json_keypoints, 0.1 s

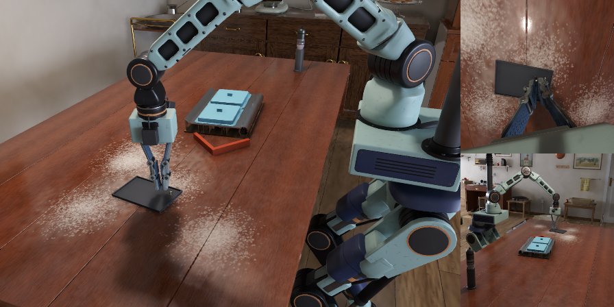R 528 258 43, 0 -2 -100, -95 -30 1, 6. Base. Camera 111 928 554, 29 -82 -49, -94 -33 0
{"arm": {"points": [527.7, 261.3, 163.0, 539.9, 262.2, 42.9, 515.1, 254.3, 43.1]}, "base": [0.0, 0.0, 0.000]}

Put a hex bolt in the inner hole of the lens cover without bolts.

{"arm": {"points": [532.1, 217.4, 178.9, 531.2, 220.8, 58.5, 511.9, 216.0, 60.2]}, "base": [0.1, 0.0, 0.000]}
